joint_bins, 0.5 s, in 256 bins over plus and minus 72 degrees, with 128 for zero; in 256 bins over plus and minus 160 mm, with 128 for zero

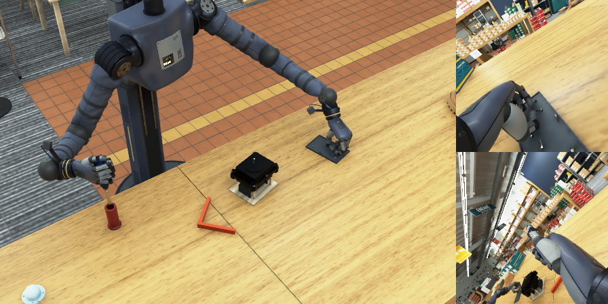R joints -18 25 63 101 125 -81 20, 328 -467 287, 33 94 11, 93 -34 10, 0, tips 64 96 80, 22 50 83, 5 47 81, -12 45 80, -30 53 80. L joints 49 30 -43 50 67 -43 -12, 711 273 10, 4 -19 -98, -97 24 -9, 2, tips 18 -35 106, 19 -59 108, 6 -43 74, -10 -40 67, -21 -39 60. Torso joints 679. Base. Camera 1391 -1172 1415, -48 56 -67, 76 64 -1

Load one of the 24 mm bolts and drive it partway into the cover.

128 128 128 128 128 128 128 0 128 128 128 128 127 128 128 127 127 128 126 127 128 127 126 128 128 128 128 128 128 128 5 128 128 128 128 128 128 128 128 128 128 128 128 128 128 128 128 128 128 128
